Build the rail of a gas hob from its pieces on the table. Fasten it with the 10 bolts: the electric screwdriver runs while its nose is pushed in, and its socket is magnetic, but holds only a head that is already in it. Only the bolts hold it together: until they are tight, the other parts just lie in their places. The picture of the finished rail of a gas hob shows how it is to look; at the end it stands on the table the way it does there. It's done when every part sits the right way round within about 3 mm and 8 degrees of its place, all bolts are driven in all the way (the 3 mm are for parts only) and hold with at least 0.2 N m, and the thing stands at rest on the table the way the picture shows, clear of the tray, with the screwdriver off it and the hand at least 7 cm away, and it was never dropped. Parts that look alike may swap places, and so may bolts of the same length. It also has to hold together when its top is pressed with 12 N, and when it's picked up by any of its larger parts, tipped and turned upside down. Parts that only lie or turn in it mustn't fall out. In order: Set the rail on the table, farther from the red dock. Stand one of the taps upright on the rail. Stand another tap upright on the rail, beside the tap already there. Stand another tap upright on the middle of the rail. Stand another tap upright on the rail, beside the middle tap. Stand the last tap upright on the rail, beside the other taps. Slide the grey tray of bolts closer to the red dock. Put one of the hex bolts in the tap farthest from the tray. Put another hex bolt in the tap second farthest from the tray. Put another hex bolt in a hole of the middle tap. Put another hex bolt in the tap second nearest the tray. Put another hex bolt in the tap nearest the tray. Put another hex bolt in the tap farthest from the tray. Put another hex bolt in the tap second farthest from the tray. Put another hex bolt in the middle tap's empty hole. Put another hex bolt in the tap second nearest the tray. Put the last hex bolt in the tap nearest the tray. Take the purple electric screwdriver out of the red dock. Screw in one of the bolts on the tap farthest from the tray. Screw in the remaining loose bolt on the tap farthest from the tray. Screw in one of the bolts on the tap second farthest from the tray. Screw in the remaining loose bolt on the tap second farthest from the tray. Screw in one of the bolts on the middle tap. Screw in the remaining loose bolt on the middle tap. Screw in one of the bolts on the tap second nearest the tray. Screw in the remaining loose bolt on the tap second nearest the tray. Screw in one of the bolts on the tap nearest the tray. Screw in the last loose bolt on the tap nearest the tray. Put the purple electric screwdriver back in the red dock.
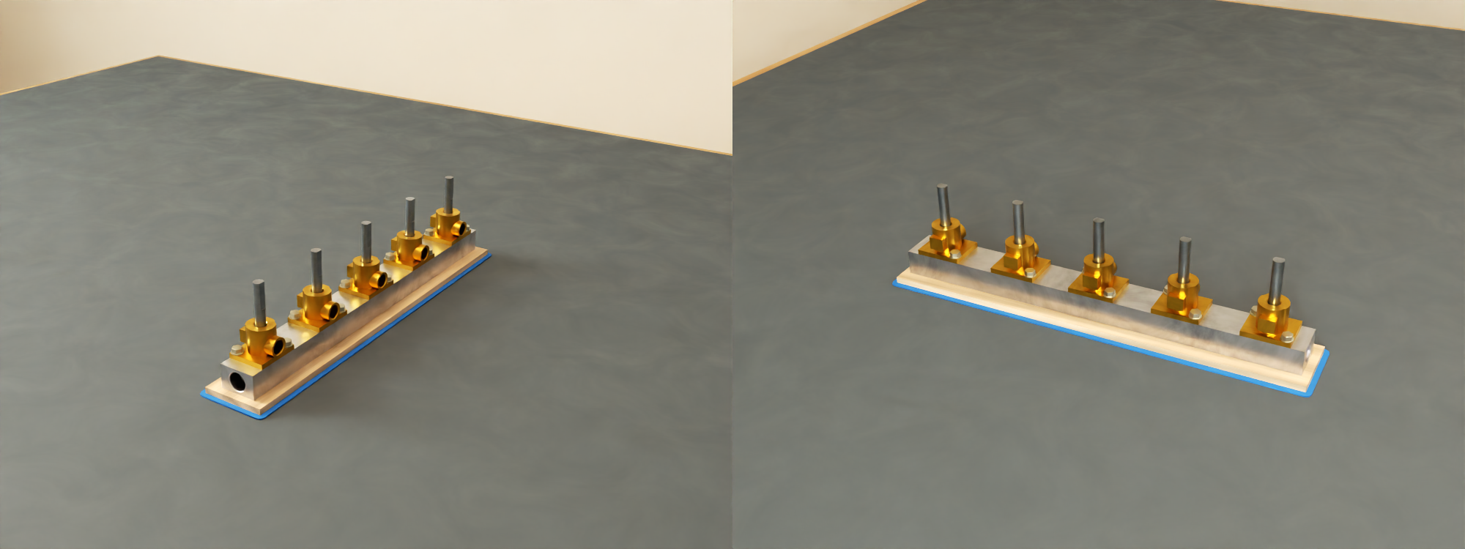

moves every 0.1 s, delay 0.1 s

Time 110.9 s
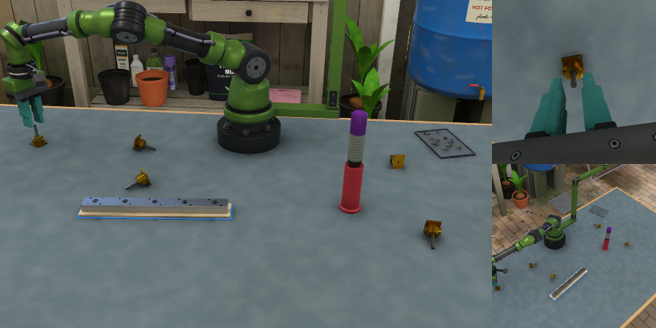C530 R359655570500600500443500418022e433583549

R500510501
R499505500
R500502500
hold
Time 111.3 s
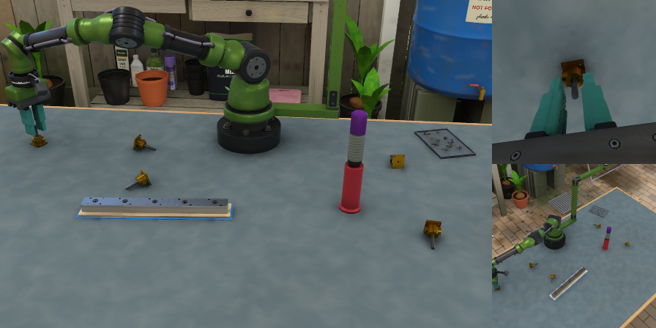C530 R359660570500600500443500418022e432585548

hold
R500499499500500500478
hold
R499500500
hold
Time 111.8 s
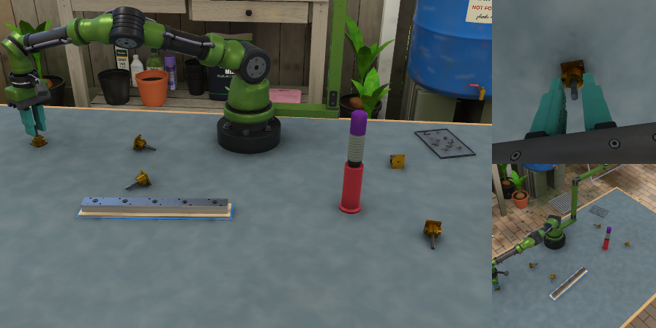C530 R360660570500600500443500418022e432585548

hold
hold
hold
hold
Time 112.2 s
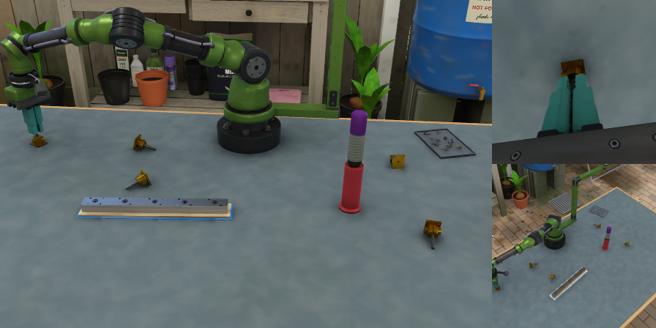C530 R359660571500600500443500418007e432585548

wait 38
R500499500
R501497499
R502493497499499500500
R504489494
R508486488500497500500
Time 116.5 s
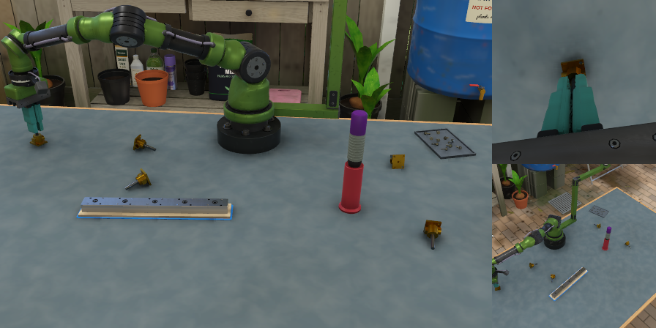C530 R360658570500600499444499417007e433584548

R514482480501496500500
R520481473501494500500
R525482467500493500500
R529484462500492499500
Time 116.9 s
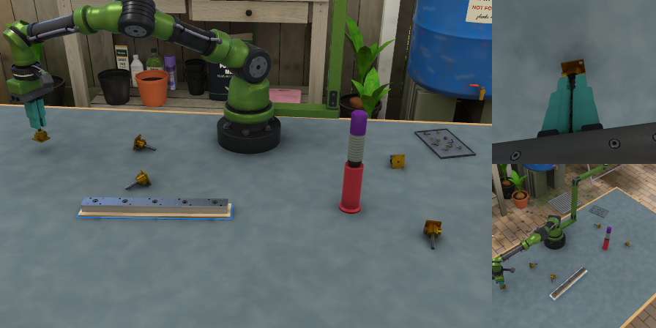C530 R367651560500600500450500413007e439577542

R530485459500491499500
R531488458500490499500e532484479
R531491457500491499500
R531492456500491499500
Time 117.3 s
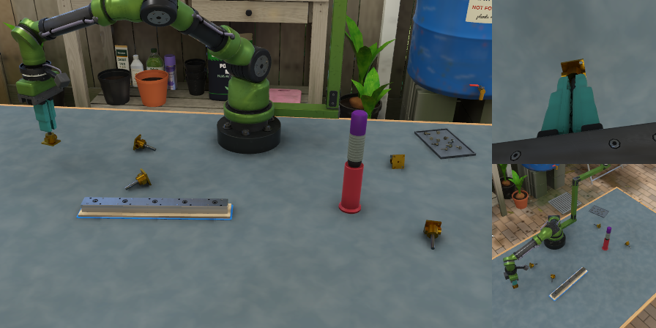C530 R380645542500600500462500407007e453568533

R530493455500491500500
R531494456500491500500
R532496456500491499500
R532498457500490499500
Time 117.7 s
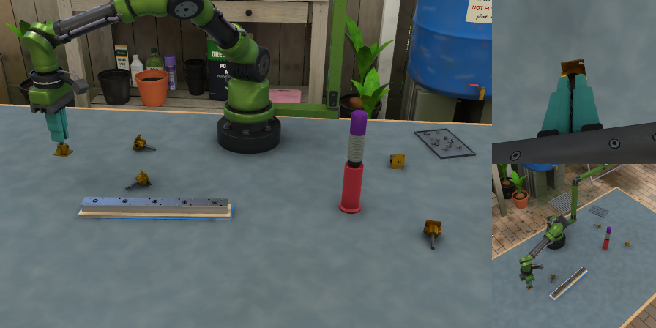C530 R394642523500600500475500403007e467563527

R531500457500490500500
R530503459500491500500
R530505460500492500500
R527507464500493499500e518505489
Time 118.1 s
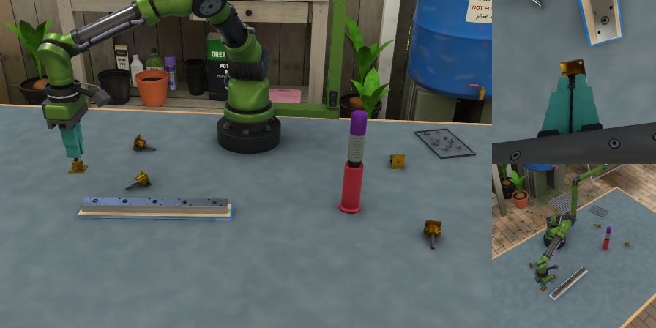C530 R407643505500600501489501401006e477561524

R522509471500494499500
R515510480500496500500
R510512486
R506513492500499500500
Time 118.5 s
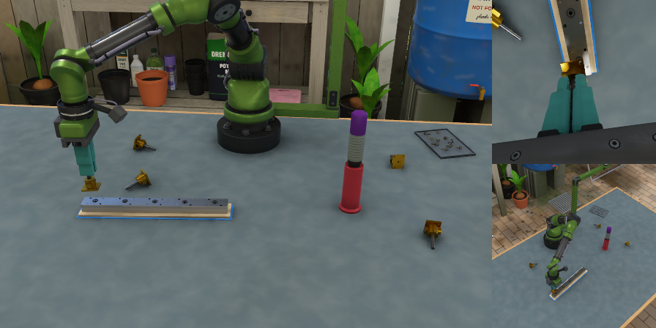C530 R416647494500600501496501400006e484563520

R503512497
R501509499
R500506500
R499503501
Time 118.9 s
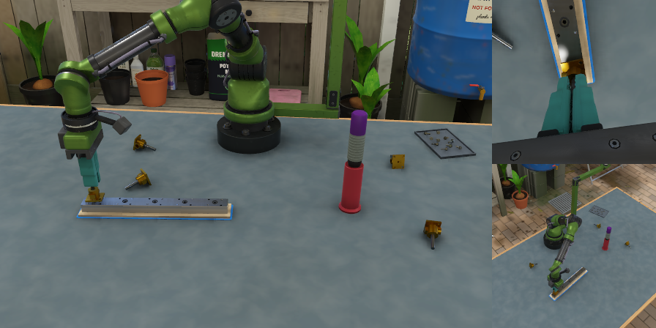C530 R417652492501600501497501400006e484565518

hold
R500500500
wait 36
R500500500
R500501500500501501500
R499502501
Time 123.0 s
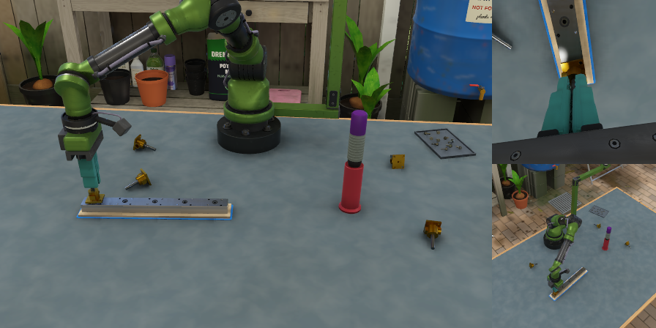C530 R417652492501600501497501400006e484565517

R498502501501501501500
R499502500
R502502499
R503502499
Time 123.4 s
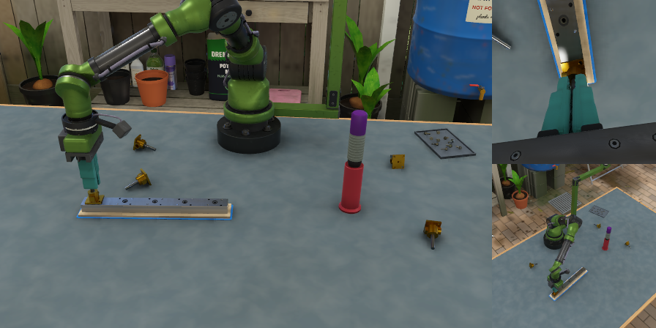C530 R416653493500600502496502400006e484566517

R501502500
R498502501
R501502500
R503502500
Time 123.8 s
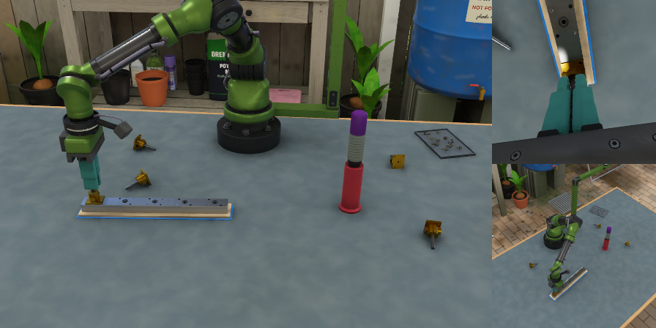C530 R417653492499600502496502400006e484566517

R502503500
R500503500
hold
hold
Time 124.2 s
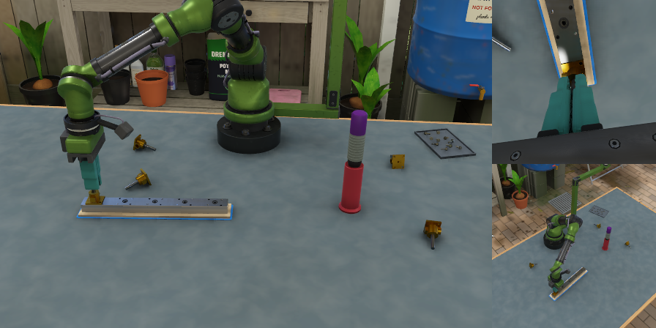C530 R417653492499600502496502400006e485566517

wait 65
R500503500499500500516
hold
hold
hold
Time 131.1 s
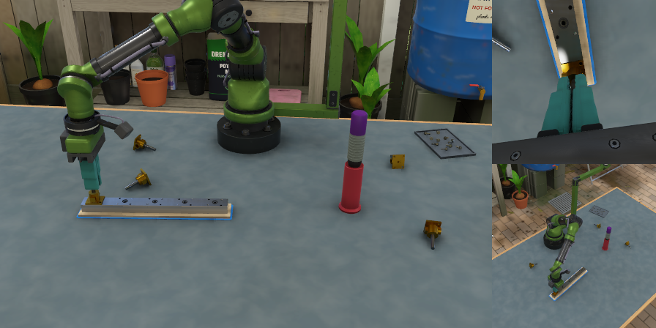C530 R417653492499600501495501400006e485566517

hold
hold
hold
R500496500
R500492501
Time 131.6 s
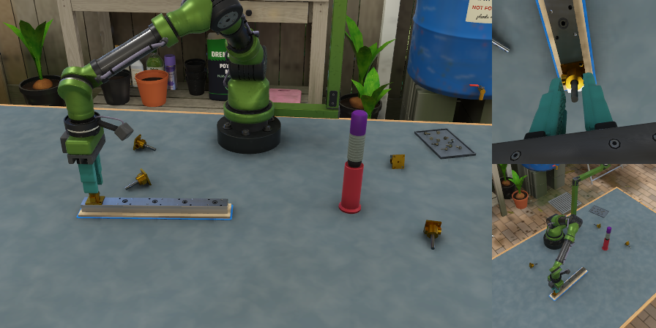C530 R417654492499600501496501400022e485566517

R501488502
R502485505500501500495
R505485514
R508487524500503500500
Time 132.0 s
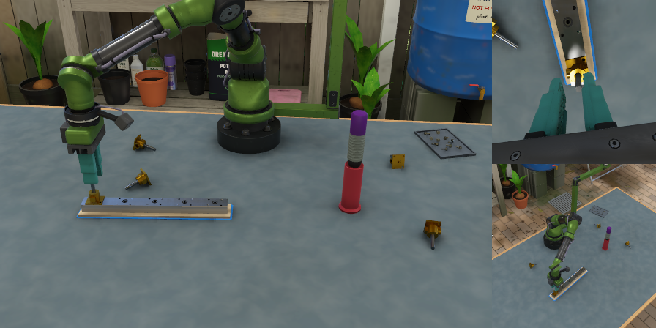C530 R418648494499600501495501400022e486563519

R512491533500504500505
R515496540501505499515e514482517
R517502546501506499500
R518507550500506500500
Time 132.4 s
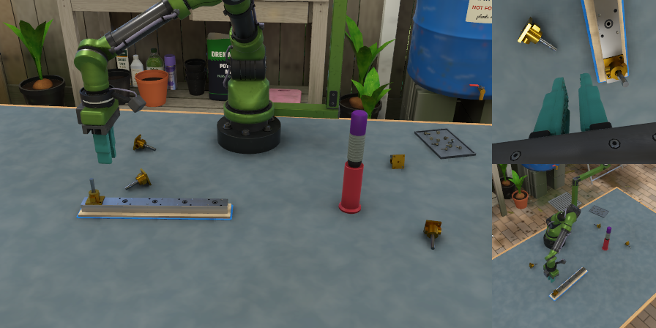C530 R423645509499600501489501401017e491555526

R519510551500506500494
R519510550500506499500
R518511550500506499500e504488520
R516512550500506500500
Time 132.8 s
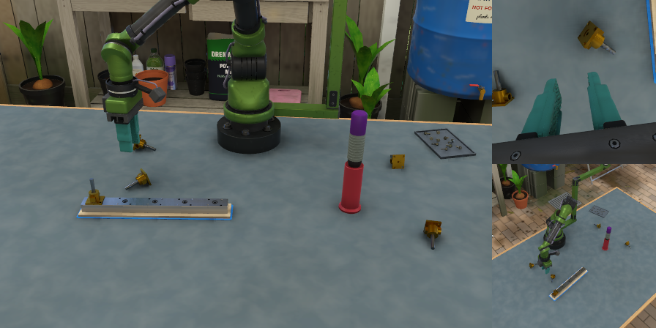C530 R431650531500600500480500402032e494548537

R515514548501506500500
R514517545501506499500
R512518538500506499500
R510518529500504500500
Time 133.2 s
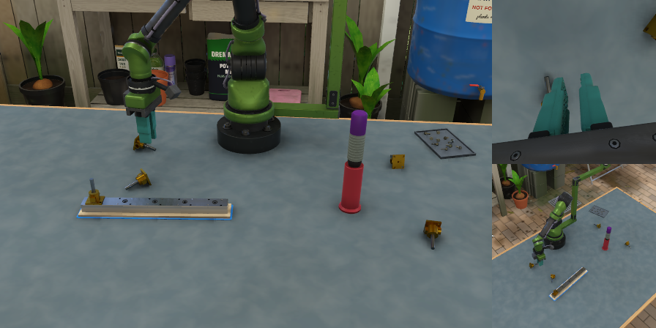C530 R437656551500600500471500404017e493544544

R507515520
R505511513501501500500
R502506506
R501502502500501500500
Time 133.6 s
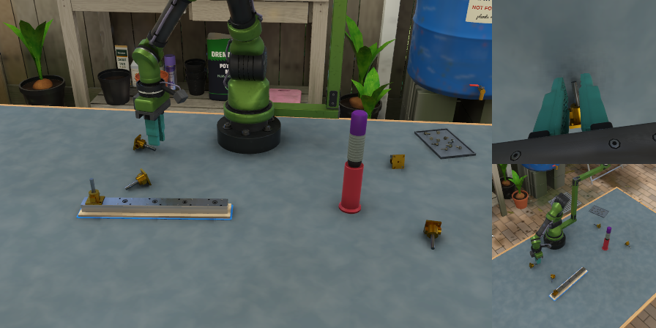C530 R440662559500600500468500405017e487544546

R500500500
hold
hold
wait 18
R500502500
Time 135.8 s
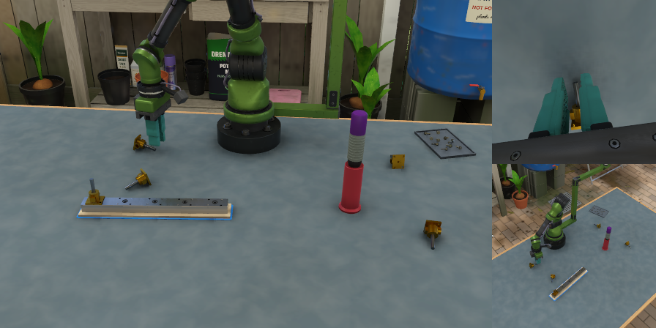C530 R440662559500600500467500406017e487544546

R500505500
R500509500
R499512500
R499512500
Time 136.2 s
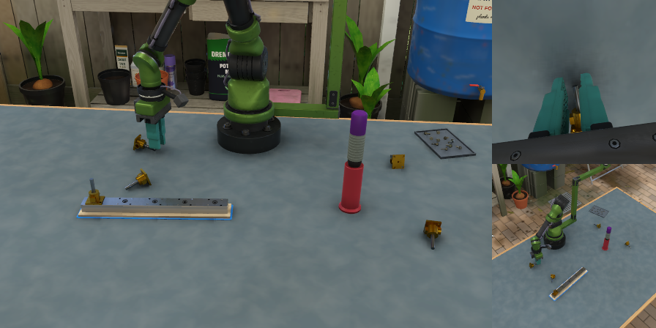C530 R440665559500600500467500405017e485545544

R499509500
R499505500
hold
hold
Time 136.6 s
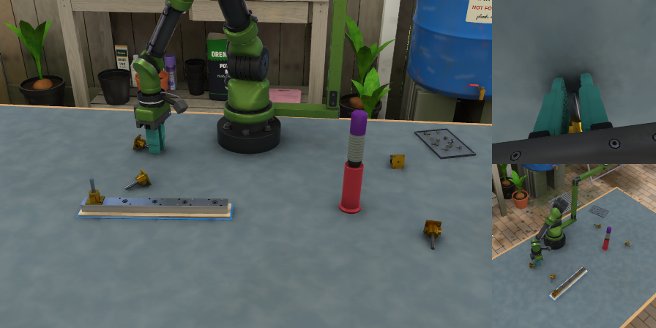C530 R440668559500600500467500405017e481547542

R500500500500500500483
hold
hold
hold
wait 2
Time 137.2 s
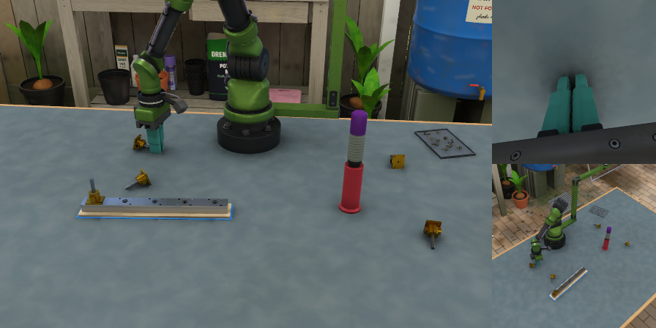C530 R440668559500600500467500405006e481547542

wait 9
R500500500500500500509
hold
R500499500
R499497500
R498494500499500499500
R496490501499499497500
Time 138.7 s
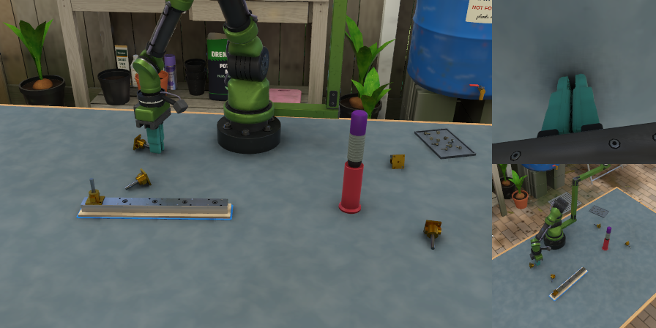C530 R440668559500600500467500406007e481547543

R494487502499500496500
R493485503499500496500
R491485503498500496509
R488487504498500496500
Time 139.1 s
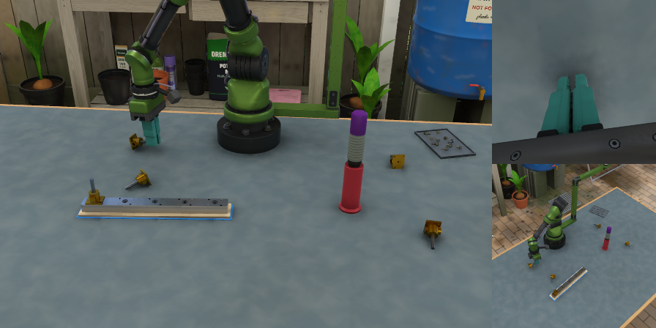C530 R437663560505600498468500405007e482546544

R486489505499500495500
R485492505499500495500
R485495505498500496500
R487497505498500497500
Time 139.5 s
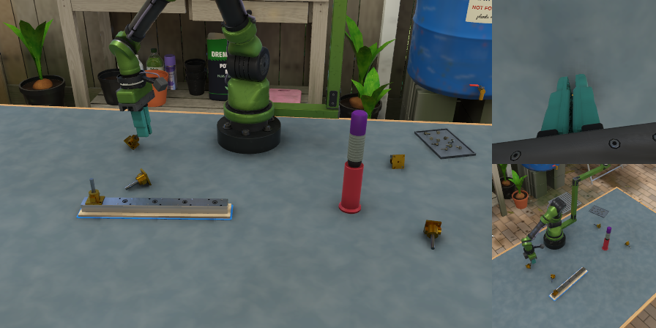C530 R432658562513599496468500405007e477547544

R488498505499500497500
R489500505499500497500
R490501504499500498500
R492501503500500499500
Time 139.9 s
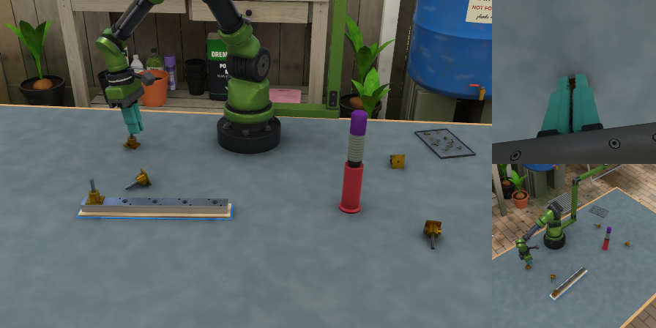C530 R426657564518598494468500405007e471549544

R494500502500500499500
hold
R499500501
hold
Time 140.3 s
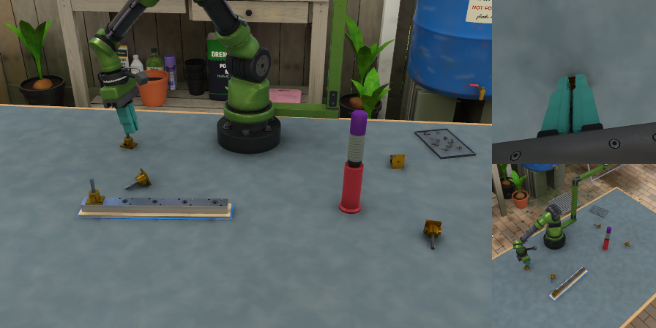C530 R424657565519598493468500405007e467551544

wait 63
R500500500500500500514
R500500500500500500513
hold
hold
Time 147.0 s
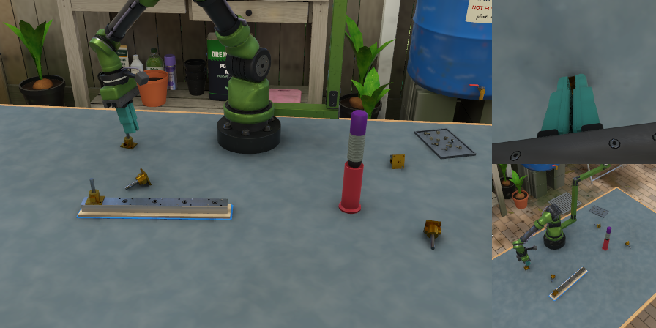C530 R424657565519598493468500405007e467551544

hold
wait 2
R498501501501499503500
R495502502502499507500
R492505503504499512500
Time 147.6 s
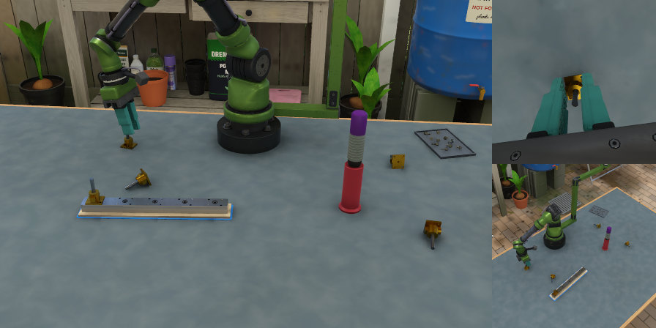C530 R423657565518598494468500405020e468551544

R490507504505499514500
R493505504504500510500
R497501502
R499500500500500501500
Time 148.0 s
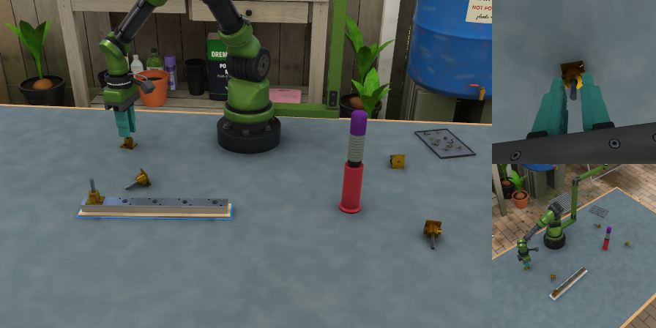C530 R420660567501600500469500405020e472549543

R500500500500500501480
R500500500500500500500
hold
hold
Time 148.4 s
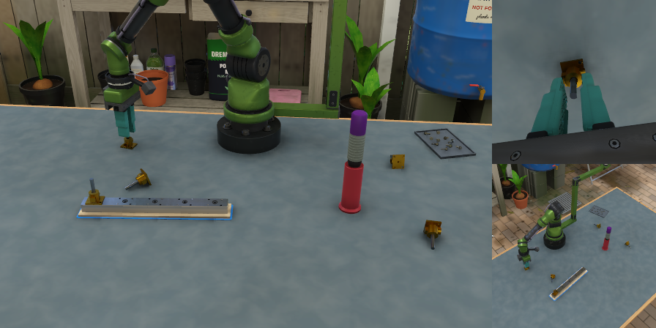C530 R420659567500600500469500405020e472549543

hold
hold
hold
hold
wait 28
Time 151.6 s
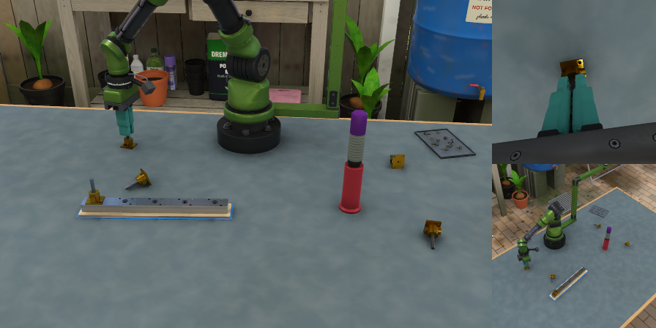C530 R420659567500600500469500405006e472549543

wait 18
R500499500e501501497
R500497500
R500494498500497500500
R501491495500493500500
R501488490500488500500
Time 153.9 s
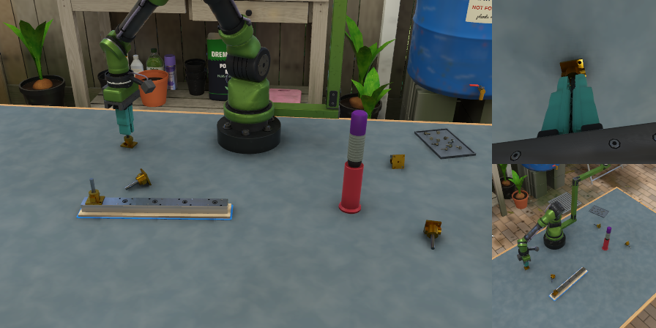C530 R420658566500600500471500404006e473549543

R502486486500481500500
R503487483500475500500
R503488479500469500500
R504489477500466500500
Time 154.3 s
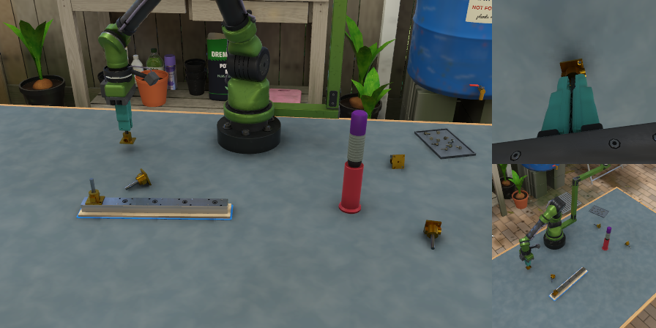C530 R421653561500600500497500400006e479545547

R505489476500466500500
R506490475500466500500
R505492474500465499500
R504493474500465499500
